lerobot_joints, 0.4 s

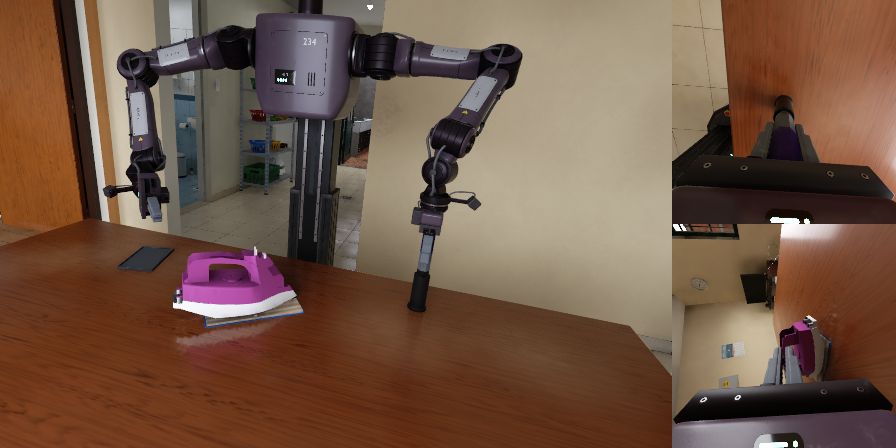R joints 52 69 -119 94 40 23 -26, 456 -223 180, 64 73 -26, -17 -20 -97, 4. L joints 98 87 -135 110 -54 -12 18, 317 423 145, 0 0 -100, 100 -1 0, 29. Torso joints 862. Base. Camera 1190 405 493, -92 -22 -32, -26 96 8
{"right_j1.pos": 52.0, "right_j2.pos": 68.6, "right_j3.pos": -119.3, "right_j4.pos": 94.3, "right_j5.pos": 40.1, "right_j6.pos": 22.6, "right_j7.pos": -26.1, "right_grip.pos": 4, "left_j1.pos": 98.0, "left_j2.pos": 87.0, "left_j3.pos": -134.7, "left_j4.pos": 109.7, "left_j5.pos": -54.5, "left_j6.pos": -11.6, "left_j7.pos": 18.2, "left_grip.pos": 26, "t1.pos": 862.3, "forward.pos": 0.0, "left.pos": 0.0, "turn_left.pos": 0.0}

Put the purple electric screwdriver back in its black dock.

{"right_j1.pos": 52.0, "right_j2.pos": 68.6, "right_j3.pos": -119.3, "right_j4.pos": 94.2, "right_j5.pos": 40.1, "right_j6.pos": 22.7, "right_j7.pos": -26.0, "right_grip.pos": 6, "left_j1.pos": 97.9, "left_j2.pos": 87.0, "left_j3.pos": -134.8, "left_j4.pos": 109.7, "left_j5.pos": -54.4, "left_j6.pos": -11.6, "left_j7.pos": 18.1, "left_grip.pos": 50, "t1.pos": 862.3, "forward.pos": 0.0, "left.pos": -0.1, "turn_left.pos": 0.0}
